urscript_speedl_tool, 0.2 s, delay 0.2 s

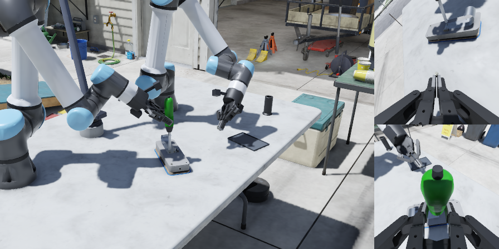R -64 584 1404, 78 61 13, 17 -1 -98, 31. L 154 658 1531, -37 64 -67, -52 45 72, 2. Camera 758, 1 40 92, 100 -2 0

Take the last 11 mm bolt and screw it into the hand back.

speedl(in_tool([0.000, 0.000, 0.000, 0.00, 0.00, 0.00]), a=5) # right
rq_move(190) # right
speedl(in_tool([0.017, 0.036, 0.030, 0.13, 0.20, -0.67]), a=5) # left
rq_move(255) # left
